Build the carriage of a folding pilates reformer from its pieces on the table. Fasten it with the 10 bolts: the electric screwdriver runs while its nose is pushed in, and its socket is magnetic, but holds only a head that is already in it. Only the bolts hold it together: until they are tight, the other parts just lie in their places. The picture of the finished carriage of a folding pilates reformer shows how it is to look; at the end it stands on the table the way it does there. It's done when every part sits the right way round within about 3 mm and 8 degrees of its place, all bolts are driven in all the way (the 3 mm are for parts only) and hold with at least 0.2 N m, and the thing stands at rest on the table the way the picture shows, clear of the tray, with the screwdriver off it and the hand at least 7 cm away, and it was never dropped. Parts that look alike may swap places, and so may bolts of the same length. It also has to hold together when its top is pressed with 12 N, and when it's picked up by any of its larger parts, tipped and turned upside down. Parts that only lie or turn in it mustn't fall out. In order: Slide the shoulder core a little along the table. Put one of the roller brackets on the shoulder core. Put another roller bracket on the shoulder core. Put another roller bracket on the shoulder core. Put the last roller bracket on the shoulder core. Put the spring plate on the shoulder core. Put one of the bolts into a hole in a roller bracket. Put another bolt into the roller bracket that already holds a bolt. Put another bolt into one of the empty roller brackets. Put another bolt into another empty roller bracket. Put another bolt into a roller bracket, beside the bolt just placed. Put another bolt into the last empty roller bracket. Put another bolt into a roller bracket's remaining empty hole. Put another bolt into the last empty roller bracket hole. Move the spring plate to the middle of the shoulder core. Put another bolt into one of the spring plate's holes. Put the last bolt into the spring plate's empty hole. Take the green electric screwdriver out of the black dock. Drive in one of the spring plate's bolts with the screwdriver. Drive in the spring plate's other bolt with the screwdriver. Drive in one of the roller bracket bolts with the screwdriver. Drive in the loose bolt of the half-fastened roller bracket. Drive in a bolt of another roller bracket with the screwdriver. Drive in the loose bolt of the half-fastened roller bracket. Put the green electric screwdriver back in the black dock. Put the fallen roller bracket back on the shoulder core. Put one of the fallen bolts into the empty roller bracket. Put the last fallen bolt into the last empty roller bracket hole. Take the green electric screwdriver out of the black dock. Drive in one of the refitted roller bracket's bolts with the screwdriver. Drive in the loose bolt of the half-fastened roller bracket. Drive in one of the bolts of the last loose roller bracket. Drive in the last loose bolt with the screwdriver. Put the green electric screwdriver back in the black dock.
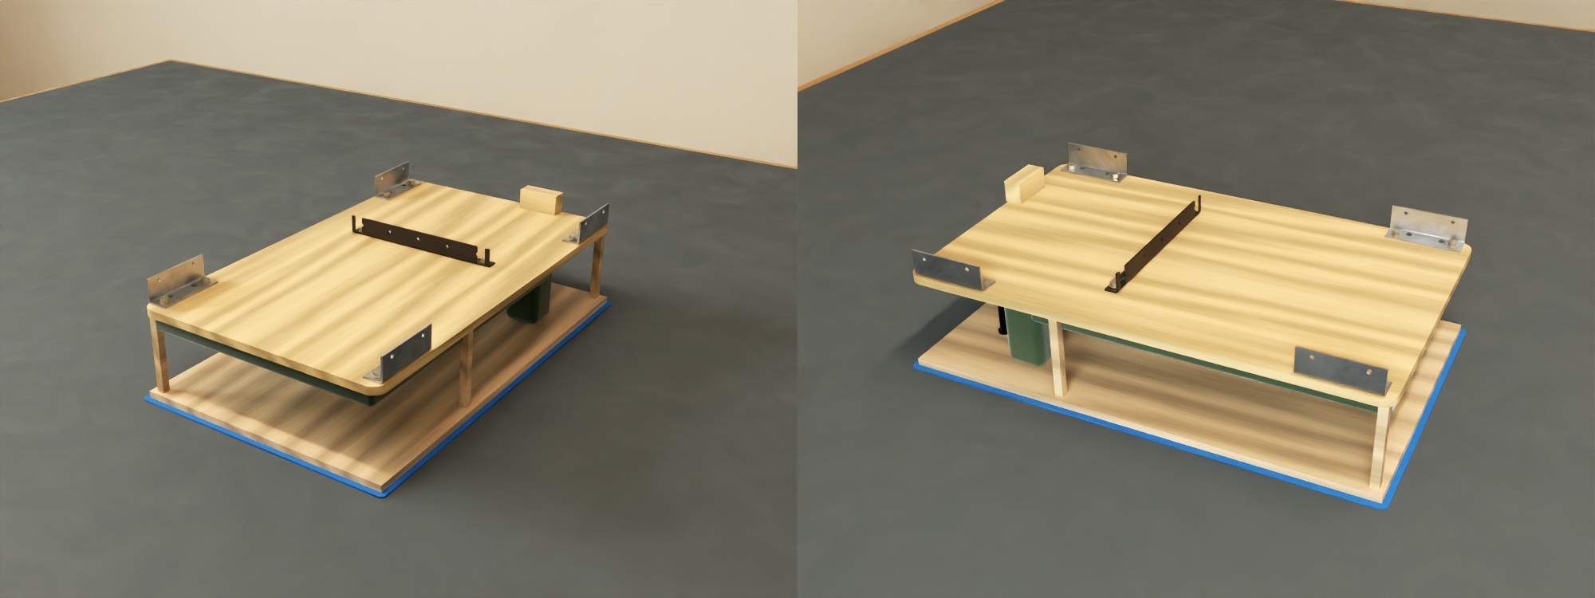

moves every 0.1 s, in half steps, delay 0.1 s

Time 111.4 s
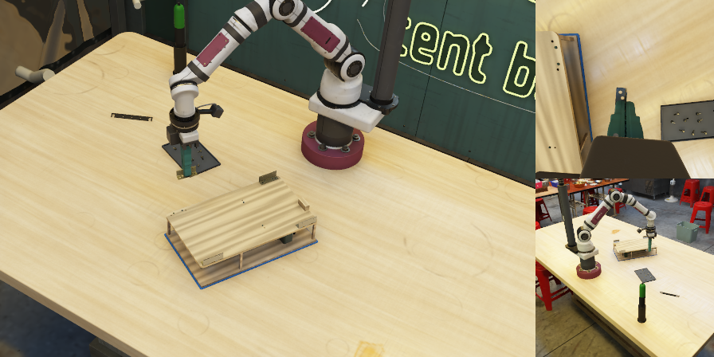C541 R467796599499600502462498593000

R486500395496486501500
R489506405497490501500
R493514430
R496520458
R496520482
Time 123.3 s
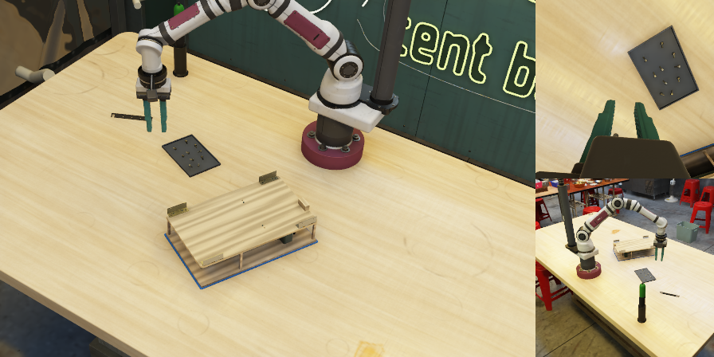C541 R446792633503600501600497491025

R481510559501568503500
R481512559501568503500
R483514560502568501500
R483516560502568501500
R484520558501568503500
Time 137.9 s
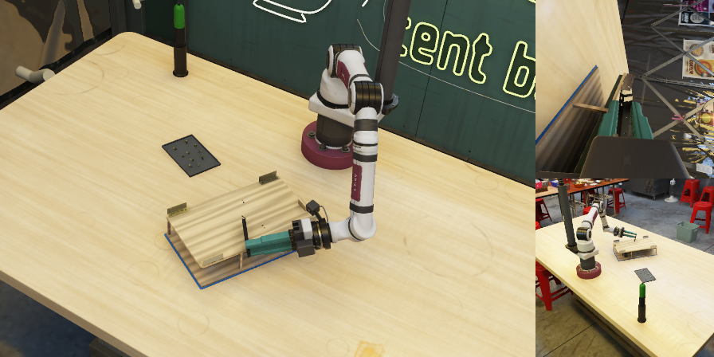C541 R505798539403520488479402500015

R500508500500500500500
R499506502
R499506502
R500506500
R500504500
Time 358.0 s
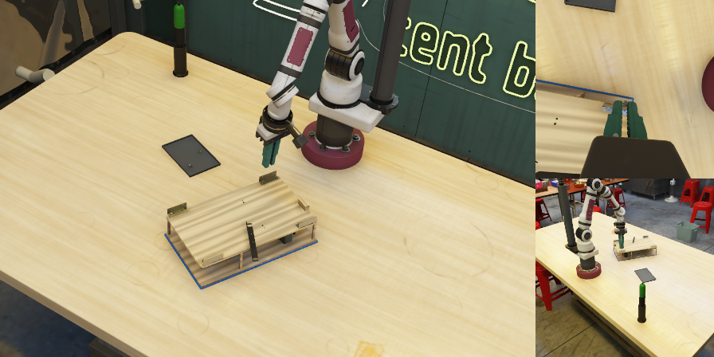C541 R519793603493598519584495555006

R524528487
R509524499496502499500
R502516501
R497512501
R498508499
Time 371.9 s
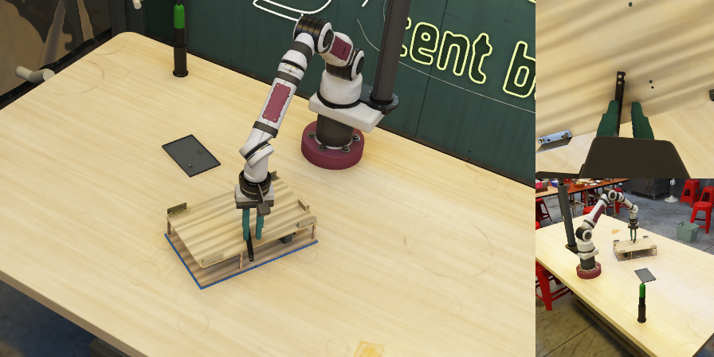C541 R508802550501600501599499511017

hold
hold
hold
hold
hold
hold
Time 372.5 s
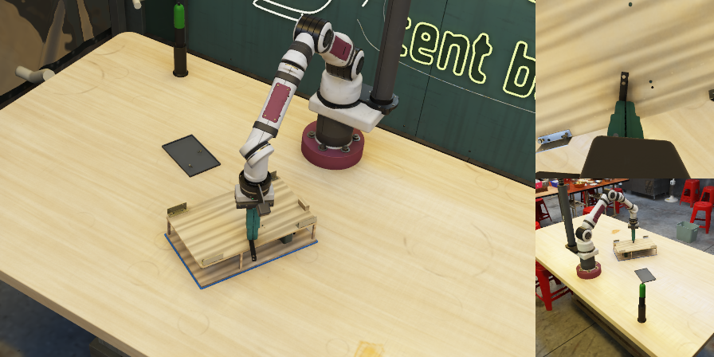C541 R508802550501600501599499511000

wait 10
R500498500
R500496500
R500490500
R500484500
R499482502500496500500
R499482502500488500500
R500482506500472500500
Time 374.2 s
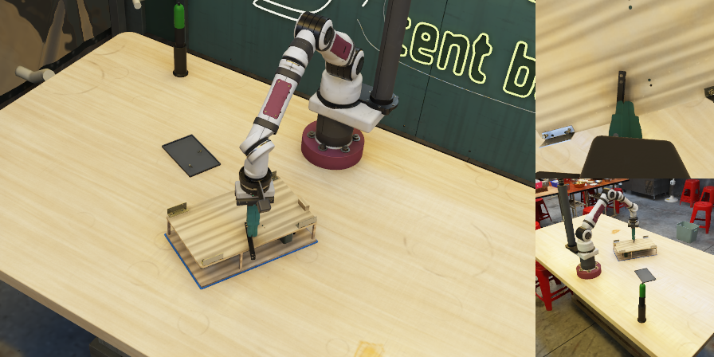C541 R508799550501600501599499512000

R500506500500506500500
hold
hold
hold
hold
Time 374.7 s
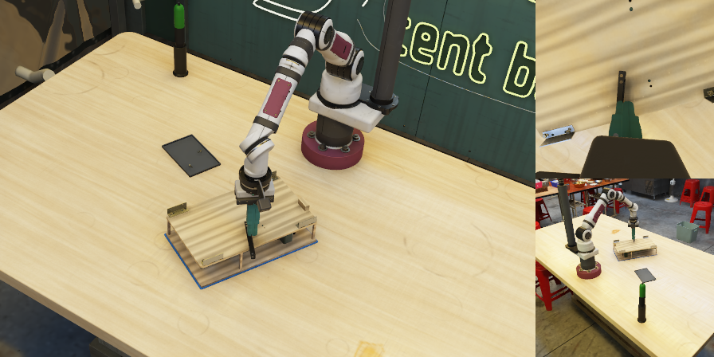C541 R508799550501600501599499513000

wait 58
R500498500
R501492498
R505482498497498501500
R524472492495488502500
R548466485495476502500
R567468479495460502500
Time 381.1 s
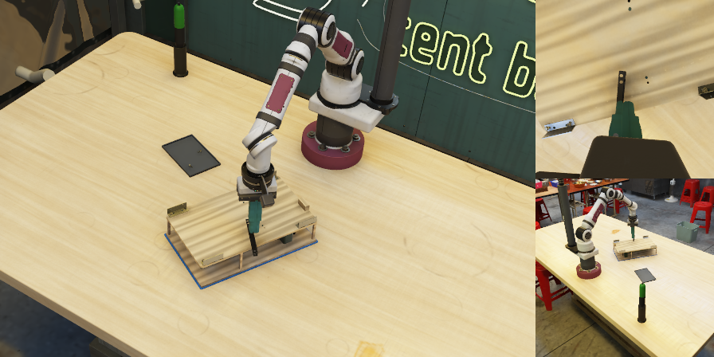C541 R510796549500600499599500516000

R577472474495448502500
R581480474497440503500
R581488474497436503500
R581500474497436503500
R580510473499436502500
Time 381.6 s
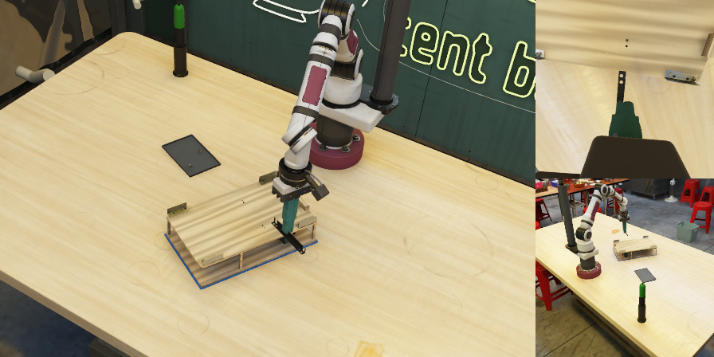C541 R530789544498600495581505558000

R578524472501436503500
R575536473502436501500
R570552476504436501500
R565564478504438499500
R555574481506446500500
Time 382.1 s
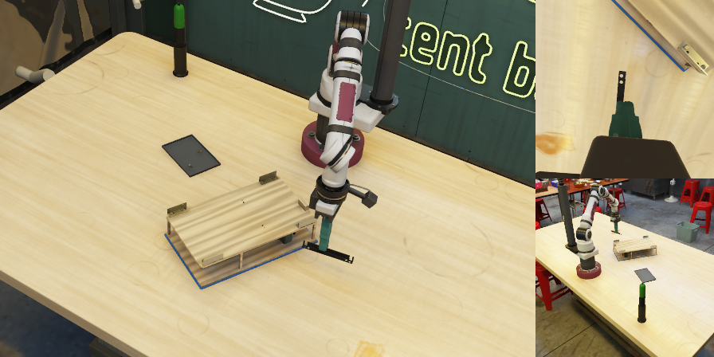C541 R549797538498600495536505593000

R545574486506458500500
R531562490504474499500
R517546493503488499500
R505532498
R503522499501500498500
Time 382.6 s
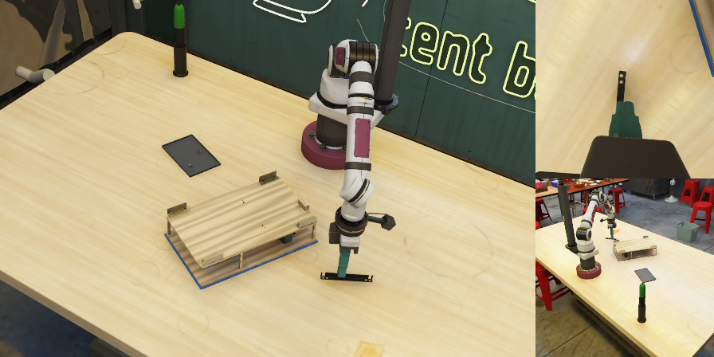C541 R559813535498600500505500600000

R500514500501500498500
R500512500
R500510500
R500510500500500500530
R500508500
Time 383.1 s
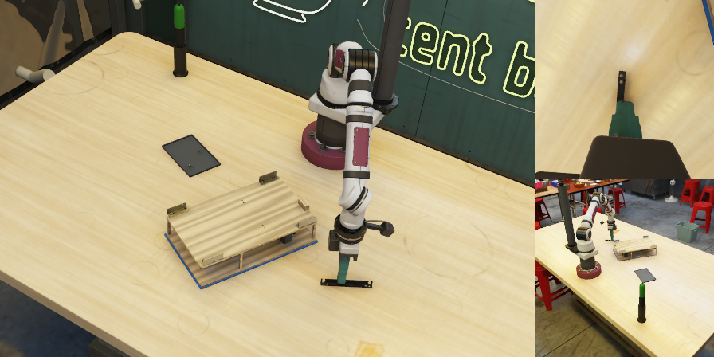C541 R559817535499600501505499600000

R500508500
R500506500500500506500
R500506500501500515500
R499506502502500520500
R499504502502500520500
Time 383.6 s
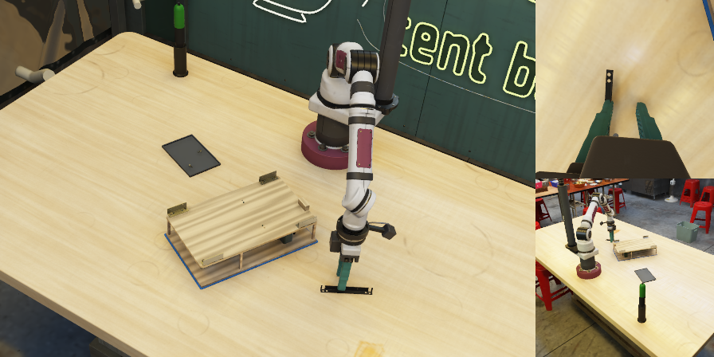C541 R559818535494600501505500600030

R501504503502500520500
R500504500502500520500
R500504500502500520500
R499504502502500520500
R499504502502498520500
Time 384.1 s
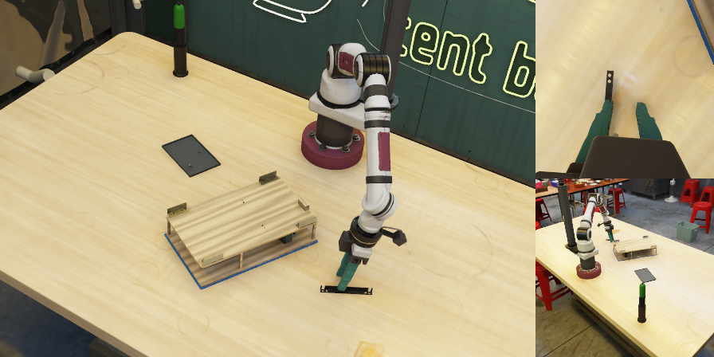C541 R559818535477597501506500600030

R499504502502500520500
R500504500502500520500
R500504500502500520500
R500504500502500520500
R501504503502500520500
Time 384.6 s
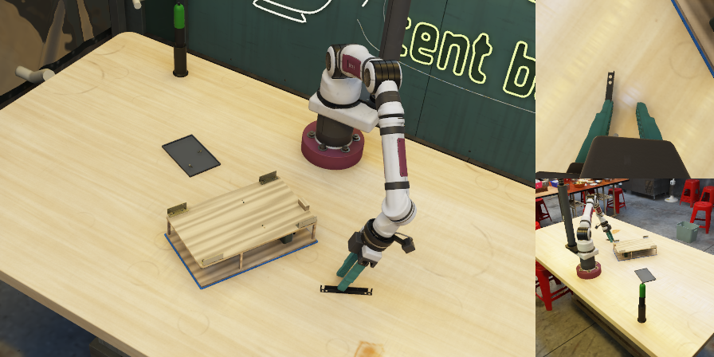C541 R559819535460592501505501600030

R499504502502500520500
R499504502502500520500
R500502500502500518500
R500502500502498518500
R500502500502498511500
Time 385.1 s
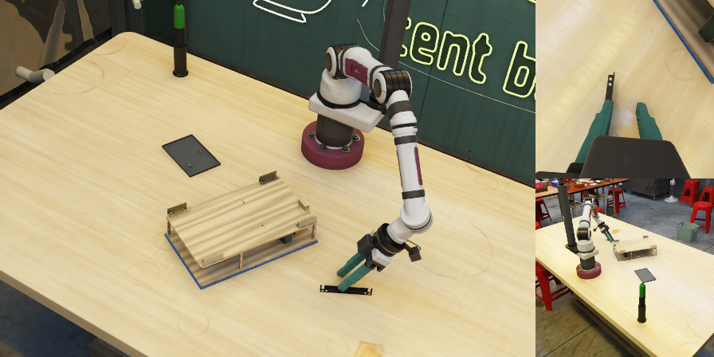C541 R559819535445583502506501600030

hold
hold
hold
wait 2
R499500502
R499490502
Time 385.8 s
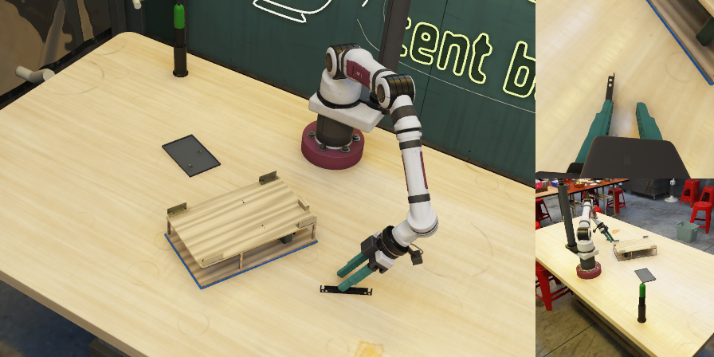C541 R559819535440580502505501600030

R500480500501500492500
R500470500499500474500
R500466500499500455500
R500468500499500442500
R500470500501500437500
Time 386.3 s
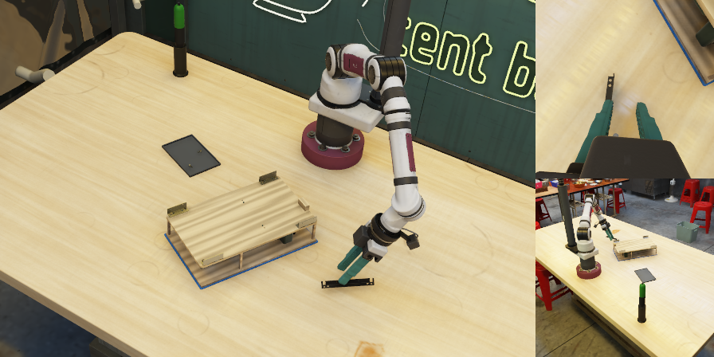C541 R559812535460591502505500600030

R498472499499502436500
R499474497499502436500
R499474497499500436500
R498474499497500435500
R498474499497500435500
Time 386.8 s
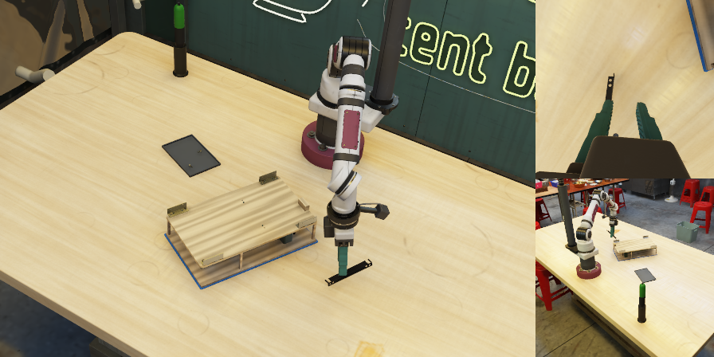C541 R558805535515599501504498600030

R498474499498500434500
R499474497498500434500
R499476497498500434500
R496482499499500432500
R496494499499500432500
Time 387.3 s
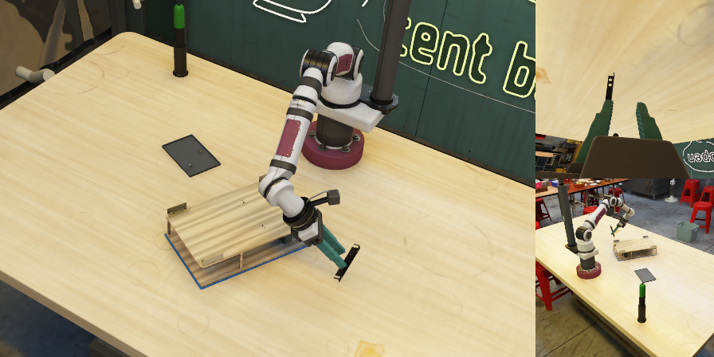C541 R557798535566575500503497600030

R496510501497500435500
R497524501498502444500
R497532501499502461500
R497532501499500478500
R500524500499500491500
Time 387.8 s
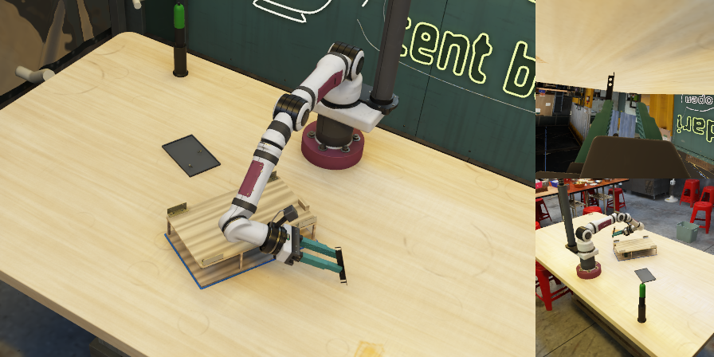C541 R555803535593538499502497600030

R500516500
hold
hold
hold
hold
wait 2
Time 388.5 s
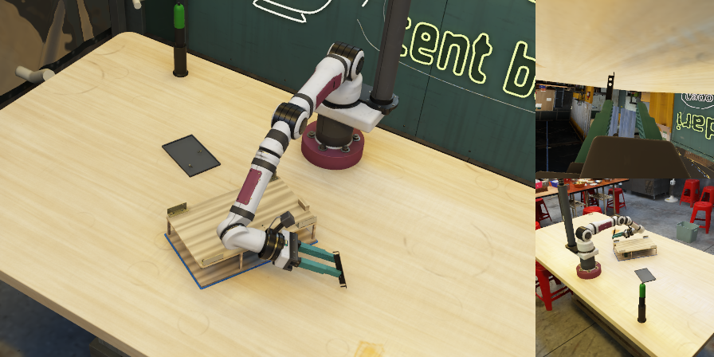C541 R555805535593536499502498600030

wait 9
R501504498
R501510498
R502514501
R502512501
R500510500
R500508500
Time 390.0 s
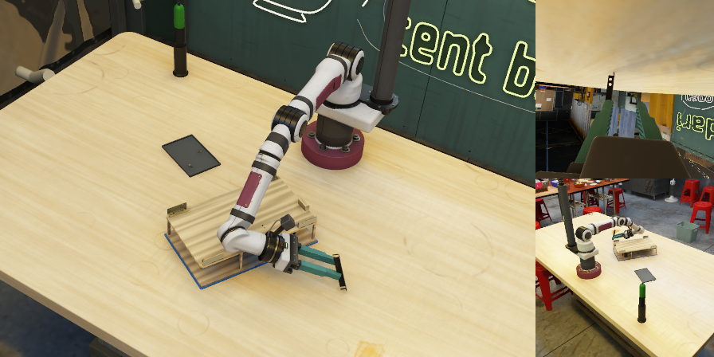C541 R555808535593536499502498600030

R497506501
R493508502501500504500
R491508501502500507500
R489508500501500509500
R489508500501500509500
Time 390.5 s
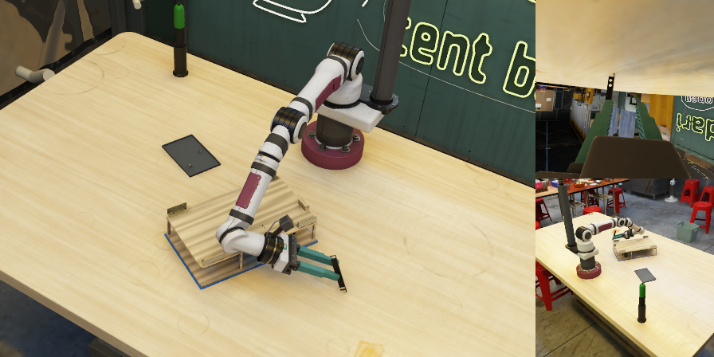C541 R554808535593536499502498600030

R489510500501500509500
R489510500501500509500
R491510501500500511500
R491510501500502511500
R491510501503502510500
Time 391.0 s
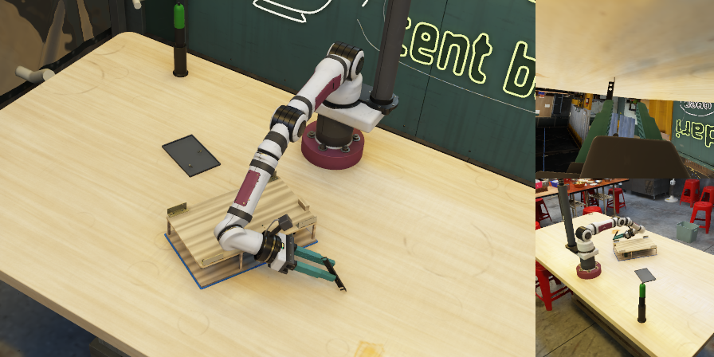C541 R552809535591541499502498600030

R491512501503500510500
R491512501500500511500
R491512501500500511500
R493512502502500511500
R493512502502500513500
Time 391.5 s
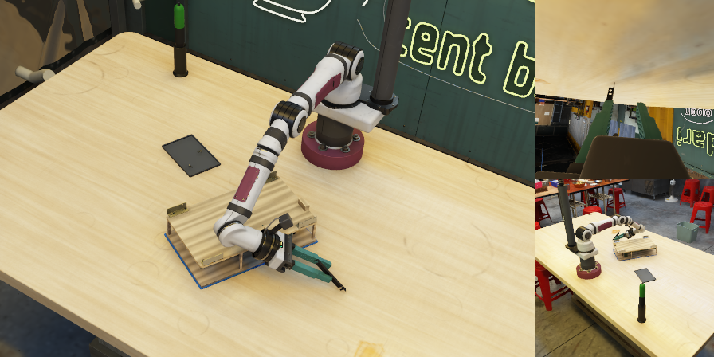C541 R550810535589546498503498600030

R493512502502500513500
R494514500502500513500
R494514500502500513500
R496514501502500513500
R493516502502500513500
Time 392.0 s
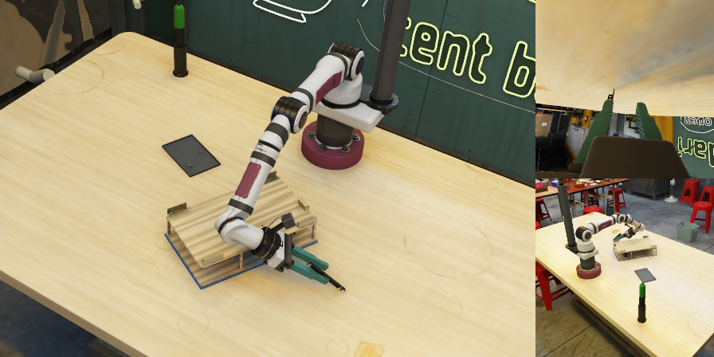C541 R549812535585553498503498600030

R493518502501500515500
R495518502503500516500
R496518501503500520500
R497518501502500524500
R497520501502500530500
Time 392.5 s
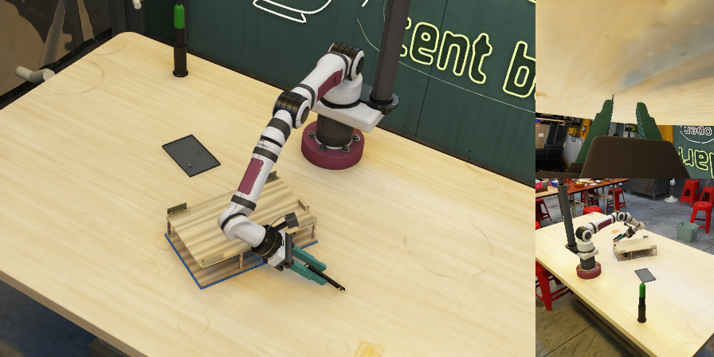C541 R548813535580560498503498600029

R497520501503500533500
R499514497503500533500
R496506499502500530500
R496506501500500530500
R497506501500500530500
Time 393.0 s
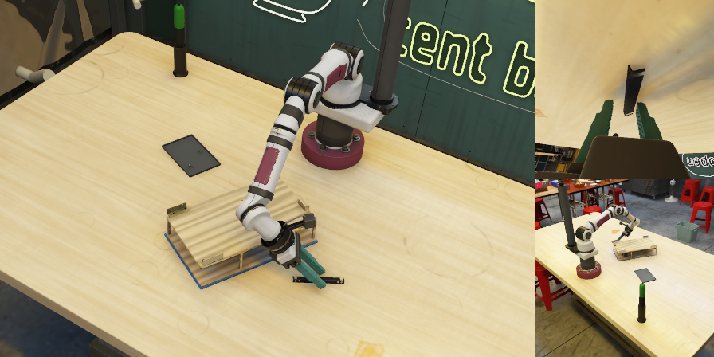C541 R548816535563578499504498600030

R498504499501500528500
R498502499501500528500
R498502499501500528500
R500502500501500528500
R500502500501500528500
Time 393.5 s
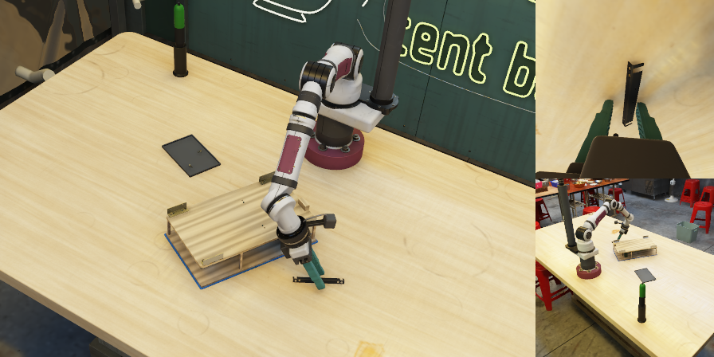C541 R548817535543590499504499600030

R497502501501500526500
R497500501501500526500
R500502500503500529500
R500502500503500529500
R500504500501500526500
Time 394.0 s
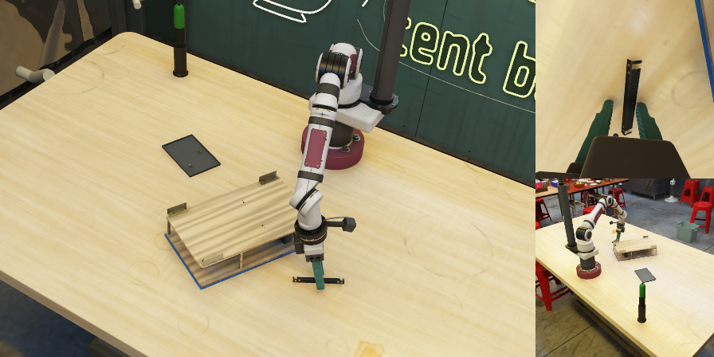C541 R548818535518598500505499600030

R499502502501500526500
R500500500501500528500
R500498500501500528500
R499498502501500528500
R499498502501500528500
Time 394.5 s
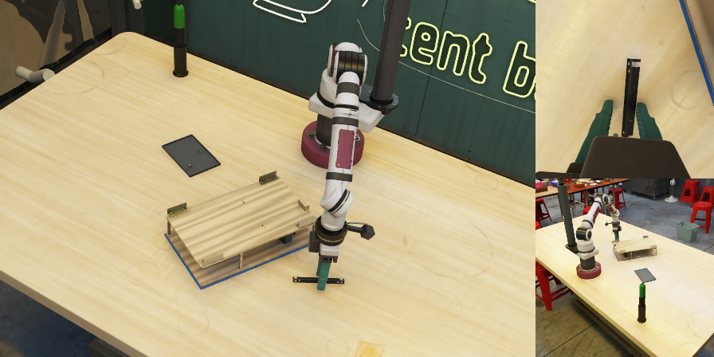C541 R548819535496600501505499600030

R500498500501500528500
R500500500501500526500
R498500499501500526500
R497498501501500528500
R500498500499500527500
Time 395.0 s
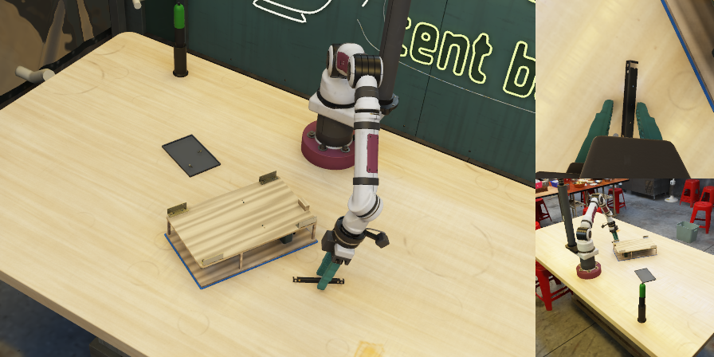C541 R548819535470595502505499600030

R500496500500500519500
R500492500
R500484500
R500478500
R500474500
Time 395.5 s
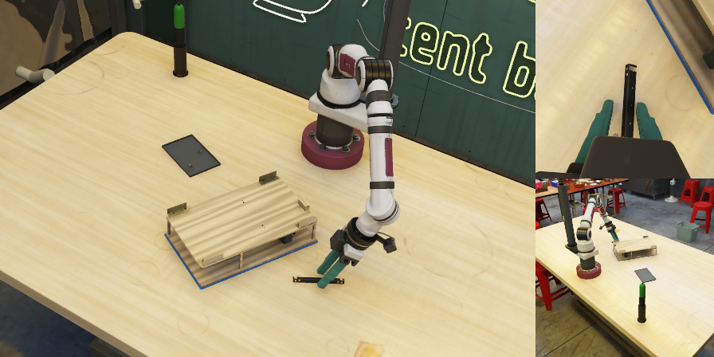C541 R548817535457590502505500600030

R500474500
R500480500
hold
hold
R500500500
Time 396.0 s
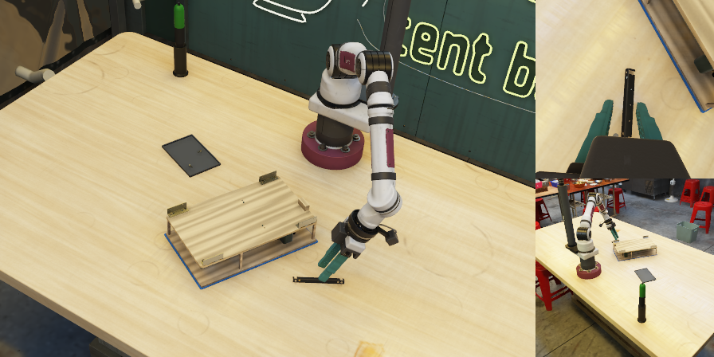C541 R548812535457590502505500600030

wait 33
R500498500
R500490500
R500482500
R500478500
R508480501500498494495
R530488506500498475500
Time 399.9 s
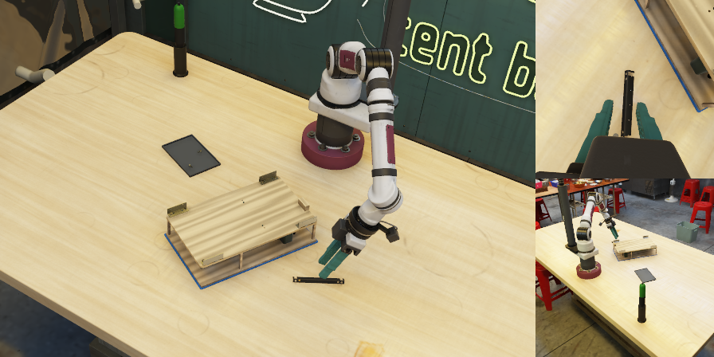C541 R548808535457590502505500600030

R546502508501498456500
R540526506500498445500
R527542501499498449500
R515544499497498465500
R506536500498500480500
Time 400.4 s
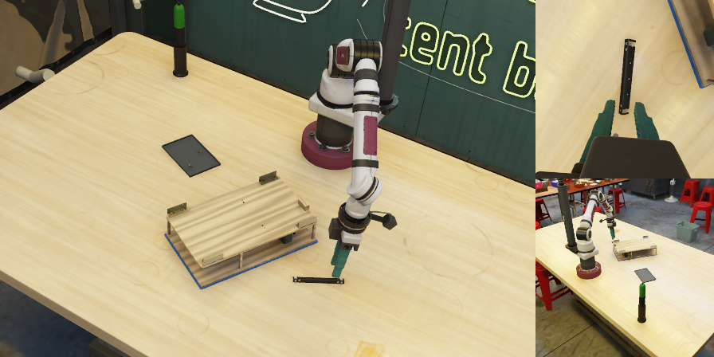C541 R556811536490600502503499600025

R501524503
R500514500
hold
hold
hold
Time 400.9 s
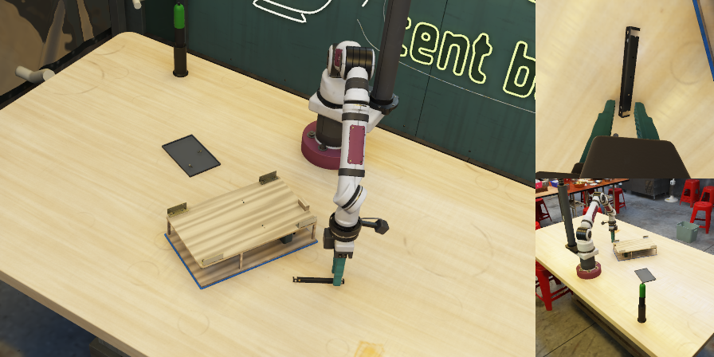C541 R557817537499600501503499600025

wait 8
R502502501
R501506503
R501510503
R500510500
R500508500
R500506500
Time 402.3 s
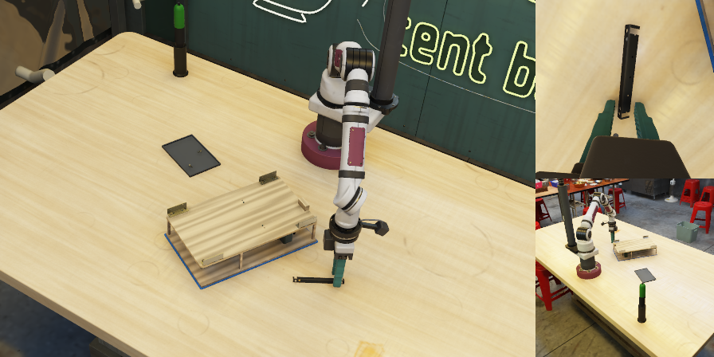C541 R557818537499600501503499600025

R500506500
hold
hold
R500500500500500500475
hold
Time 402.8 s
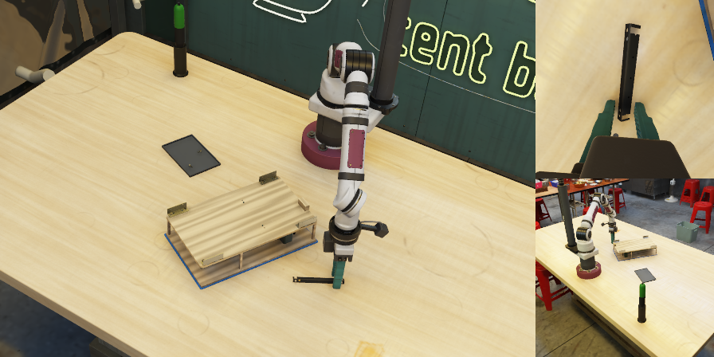C541 R557820537499600501503499600025

hold
hold
hold
R502498501
R502494501
R500492500
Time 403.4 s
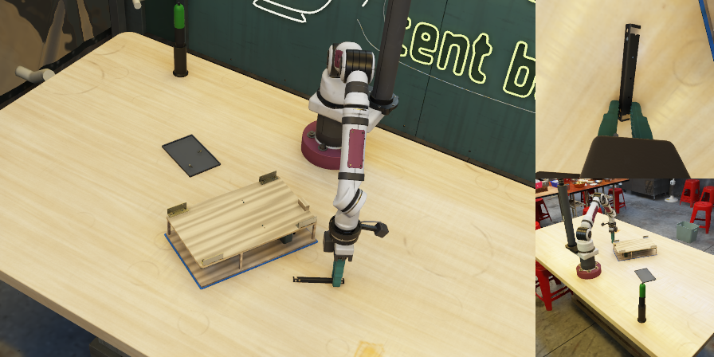C541 R557819537499600501503499600015

R500494500
R500492500
R500490500
hold
hold
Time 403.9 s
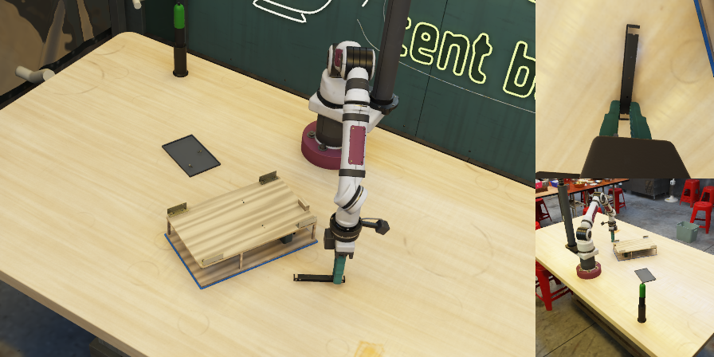C541 R557817537499600501503499600013

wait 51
R500498500
R501490503500498500500
R501476509501494503500
R504456525504484508500
R504442542507476511500
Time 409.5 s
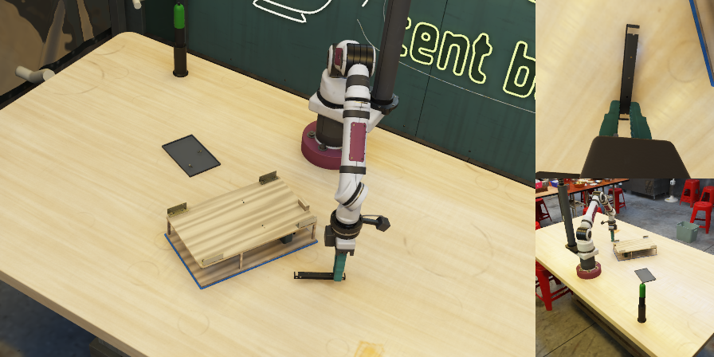C541 R557816537499600501502499600013

R493432557512470515500
R479428565519466519500
R467430571526464524500
R461436573532464528500
R463442576541466529500
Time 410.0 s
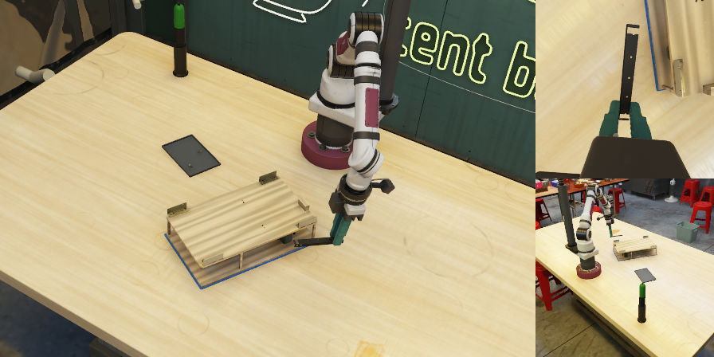C541 R554798552483598509475487596013

R464450583546468531500
R470466591551470529500
R470484598555472526500
R467502599554478521500
R464516597553486519500
